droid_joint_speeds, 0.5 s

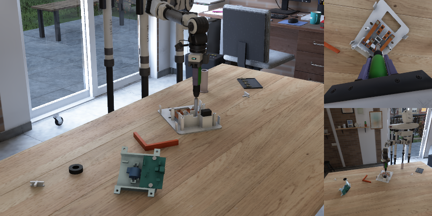R joints 78 96 -98 60 99 -85 141, 677 -495 177, 1 -1 -100, -35 94 -1, 35. Torso joints 670. Base. Camera 1671 -1985 779, -57 73 -37, 79 62 0

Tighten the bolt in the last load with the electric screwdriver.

[0.01, 0.05, 0.06, -0.01, 0.02, -0.07, -0.01, 0.78, 0.014, 0.000, 0.000, 0.000]
